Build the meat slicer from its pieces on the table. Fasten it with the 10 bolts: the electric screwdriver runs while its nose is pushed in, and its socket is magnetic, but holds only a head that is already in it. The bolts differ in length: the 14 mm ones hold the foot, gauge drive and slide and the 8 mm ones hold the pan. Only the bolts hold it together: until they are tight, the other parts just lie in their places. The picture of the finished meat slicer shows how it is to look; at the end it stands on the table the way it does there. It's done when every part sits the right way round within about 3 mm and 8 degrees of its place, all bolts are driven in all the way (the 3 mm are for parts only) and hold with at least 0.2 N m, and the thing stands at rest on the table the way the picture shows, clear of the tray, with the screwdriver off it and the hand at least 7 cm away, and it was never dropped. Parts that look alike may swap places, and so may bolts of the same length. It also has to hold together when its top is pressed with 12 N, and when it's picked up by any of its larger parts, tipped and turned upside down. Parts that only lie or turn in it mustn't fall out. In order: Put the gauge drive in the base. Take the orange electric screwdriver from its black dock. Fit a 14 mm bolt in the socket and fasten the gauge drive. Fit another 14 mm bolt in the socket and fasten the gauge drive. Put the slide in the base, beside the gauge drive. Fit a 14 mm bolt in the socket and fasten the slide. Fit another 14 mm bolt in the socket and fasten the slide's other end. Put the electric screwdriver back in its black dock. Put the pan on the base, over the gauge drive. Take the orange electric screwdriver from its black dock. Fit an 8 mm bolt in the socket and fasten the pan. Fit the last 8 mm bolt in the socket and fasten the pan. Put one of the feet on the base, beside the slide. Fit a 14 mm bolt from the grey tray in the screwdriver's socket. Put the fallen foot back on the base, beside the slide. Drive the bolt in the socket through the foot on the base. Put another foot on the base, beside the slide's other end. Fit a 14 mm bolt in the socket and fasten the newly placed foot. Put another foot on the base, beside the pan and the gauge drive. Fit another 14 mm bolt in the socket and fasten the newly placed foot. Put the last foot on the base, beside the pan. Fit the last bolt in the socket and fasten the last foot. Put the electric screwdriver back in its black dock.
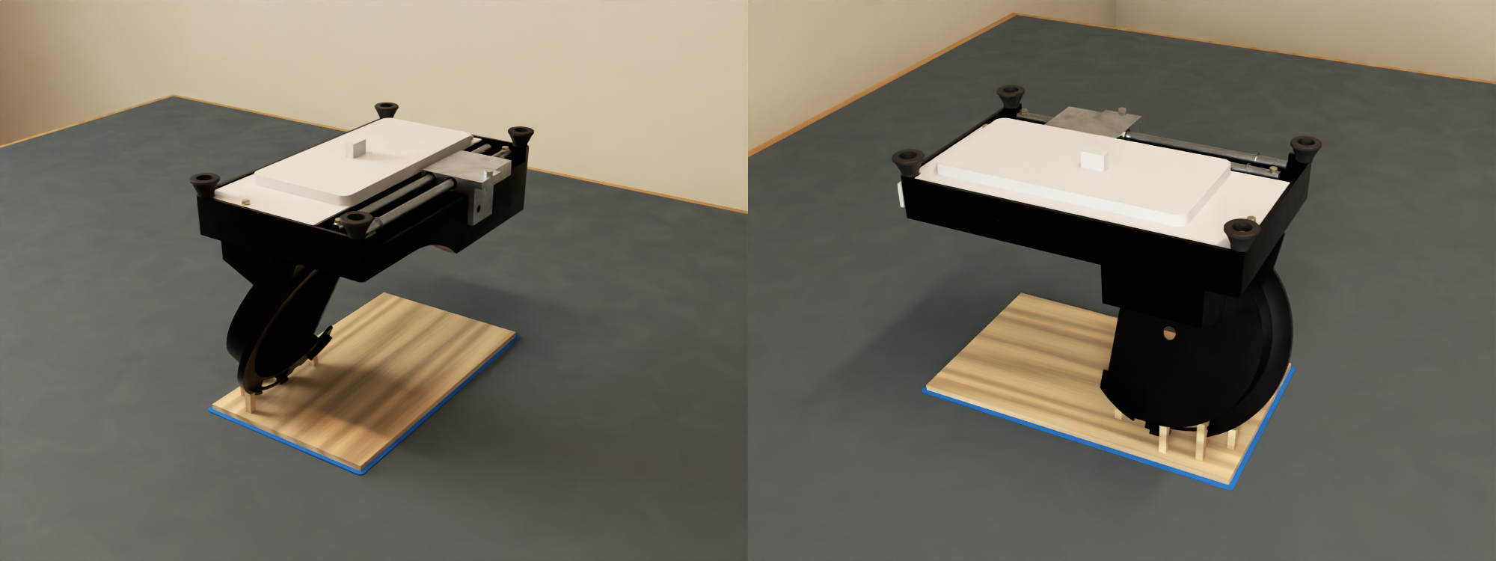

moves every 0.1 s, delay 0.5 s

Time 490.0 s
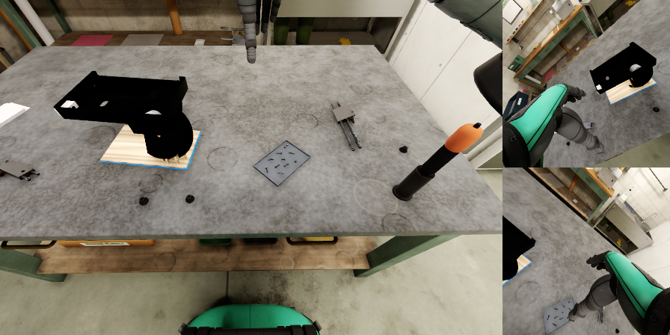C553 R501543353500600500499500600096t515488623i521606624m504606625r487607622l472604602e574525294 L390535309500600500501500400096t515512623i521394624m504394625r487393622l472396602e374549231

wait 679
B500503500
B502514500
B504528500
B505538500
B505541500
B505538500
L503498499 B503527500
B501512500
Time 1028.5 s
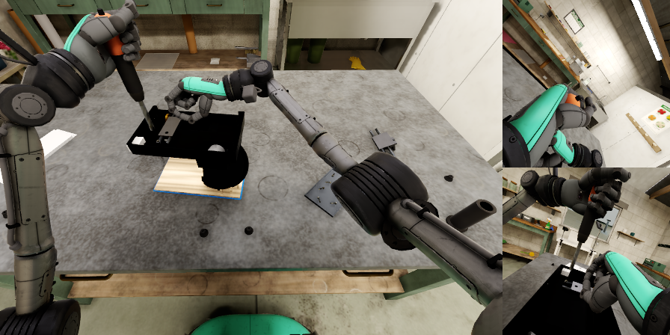C551 R457579352437574476422440518000t517541606i520552607m507544564r490542557l479541552e546566289 L459529350588492546547508412000t537435602i520464571m506465570r491469565l478469560e422598248

Lm500491484
hold
hold
hold
hold
hold
hold
hold
hold
hold
hold
Lt497493496
hold
hold
Ll499490487
hold
hold
hold
hold
hold
hold
hold
hold
hold
hold
hold
hold
Ll500489488
hold
hold
hold
hold
hold
hold
hold
Lt498492495
hold
hold
Lr500489489l499490488
hold
Lm500491483
hold
hold
hold
hold
hold
Lt497492495
hold
hold
Li501493483
hold
hold
hold
hold
hold
Lt497493496i502493483
hold
hold
hold
hold
hold
Lm501491484
hold
hold
hold
Ll500489487
hold
Li502492484
hold
hold
hold
hold
hold
Lm500491483
hold
hold
hold
Lt497492495l499489488
hold
hold
Lr501490488
hold
hold
hold
hold
hold
Lm500491484r501489489
hold
hold
hold
hold
hold
hold
hold
hold
hold
Ll499490487
hold
hold
hold
hold
Lt498493496r500489489
hold
hold
hold
hold
hold
hold
hold
Ll500489488
Lt497492495
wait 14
Li503492484
hold
hold
hold
hold
hold
hold
Li502492484
hold
hold
hold
Lm501491483l499490487
hold
hold
hold
hold
hold
hold
hold
hold
hold
Li501492484m500491484
hold
hold
hold
Ll500489488
hold
hold
Lr501490488
Li502492484
hold
hold
hold
hold
hold
hold
Lr501489489
hold
hold
hold
Ll499490488
hold
hold
hold
hold
hold
hold
Lr500489489
hold
hold
hold
Li503492484
hold
hold
hold
hold
Ll500489488
Li502492484
hold
hold
hold
hold
hold
hold
hold
hold
hold
Ll499490487
hold
hold
hold
hold
Li501492484
Lm500491483
hold
hold
Lt497492495
hold
Li502492484
hold
hold
hold
hold
hold
Ll500489488
Lm500491484
hold
hold
hold
hold
hold
hold
hold
hold
Lt497493495
hold
Li503492484
Ll499490488
hold
hold
hold
hold
Li502492484
Lr501490488
hold
Lt497493497
hold
hold
Lm501491484
Lr501489489
hold
hold
Lt497492495
hold
hold
hold
hold
hold
Lm500491484
Lt498492495
hold
hold
hold
Lt497492494l500489487
hold
Li501492484r500489489
hold
hold
Lt497493496
hold
Li502492484
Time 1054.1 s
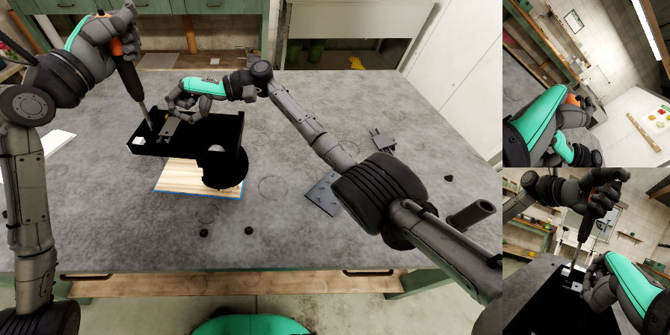C551 R457579352437574476422440518000t517541606i520552607m507544564r490542557l479541552e546566289 L459529350588492546547508412000t536434601i520464571m506465570r491469565l478469561e422598248

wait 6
R504499499500502499500 L499498496
R511499497499506496500 L496497489
R520499493498512491500e540516493 L491496480500501502500
R529498489497518487500 L486494471l499489488
R536498486497523485500 L484494465501502503500
R541497485496526483500 L486498462502504504500
R543496485495528481500 L494505463504506506500
R542497486495529481500 L506515468505508509500
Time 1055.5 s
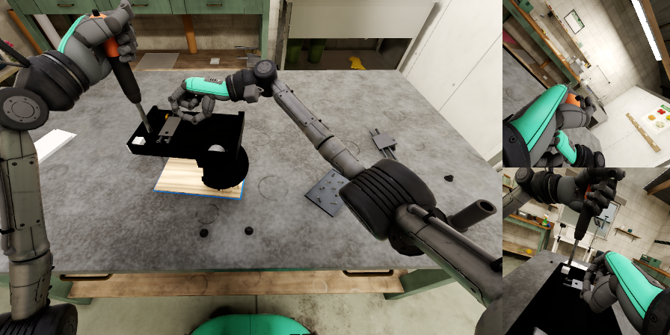C551 R460579351439576479421444524000t517541606i520552607m507544564r490542557l479541552e550568288 L457528347588492546547508412000t536434601i520464571m506465570r491469565l478469561e421598247

R542499488495530481500m500500501 L516523473507511512500
R544500489495530480500 L523529476508513514500
R545499489495529480500 L525531477508514515500
R545497488495526482500 L527531476508514515500
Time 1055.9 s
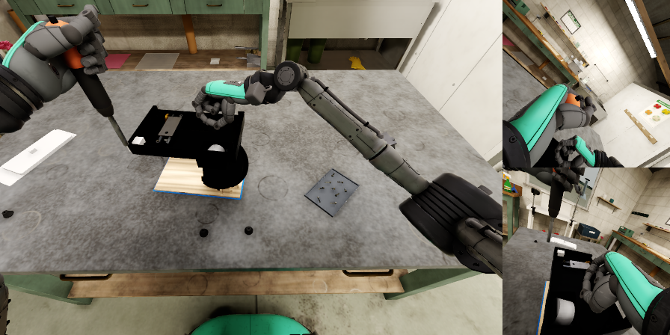C551 R477579346455589494424465555000t517541606i520552607m507544564r490542557l479541552e574571284 L451528332590495543543512411000t536434601i520464571m506465570r491469565l478469561e415598236

R545498488495522485500 L528531476508514515500
R547498488496516490500t501501499i500499499m500500503r500499502l500500502 L529532476508513515500
R548498487497511494500t500498500i499503500m499500506r500499507l500499504 L529532477508513515500
R548499487498508497500t500497500i499504500m499500506r500500505l501498506 L529531477508514515500t498492496e503499490
